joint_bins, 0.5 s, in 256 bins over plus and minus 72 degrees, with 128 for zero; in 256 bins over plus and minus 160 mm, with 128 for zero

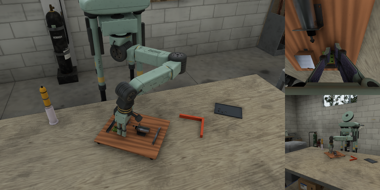R joints -45 92 89 110 80 88 -115, 663 -103 44, -11 -10 -99, 77 -64 -2, 11. Torso joints 609. Base. Camera 1392 -207 779, -78 22 -58, 28 96 -1

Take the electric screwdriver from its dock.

128 130 126 127 126 130 128 23 128 128 128 128
